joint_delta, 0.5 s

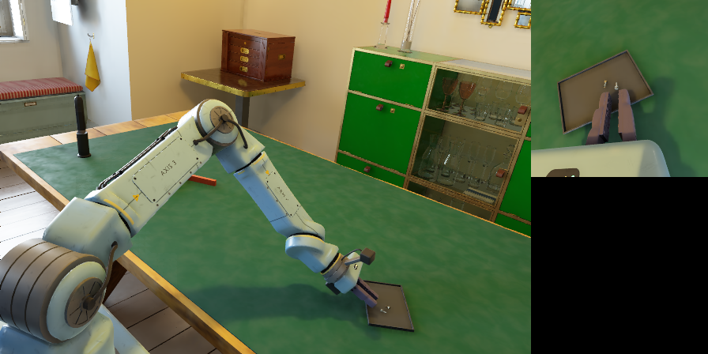R joints -21 68 -41 101 -93 22 -23, 630 -211 31, 30 -80 -52, -93 -36 0, 12. Torso joints 492. Base. Camera -92 -497 640, 69 59 -42, 68 -73 8

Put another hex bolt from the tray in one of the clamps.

R516510503482509500490500 B500500500
